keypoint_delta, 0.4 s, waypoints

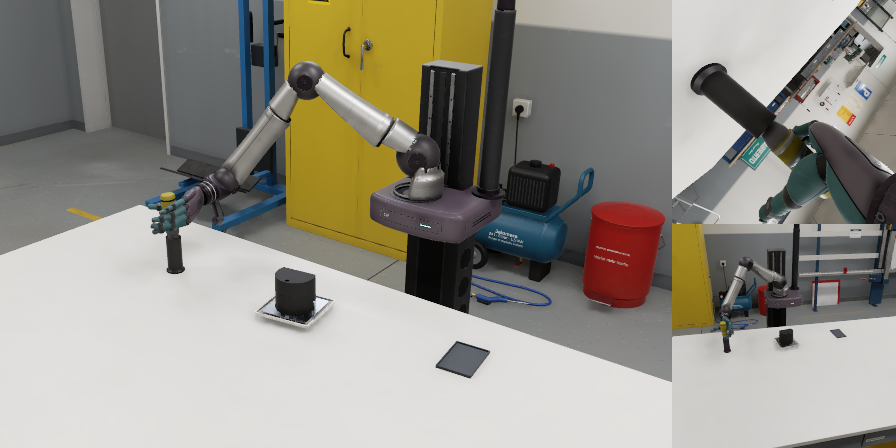R -450 729 1780, -96 6 -29, 29 14 -95, 96, tips 15 -12 123, 21 106 124, 4 106 125, -13 107 121, -28 105 102. Base. Camera 880, 1 38 92, 100 -1 0

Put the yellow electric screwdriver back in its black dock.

R562492519500500499500500499t501500500i500500500m500500500r500500500l500500500 B500500500
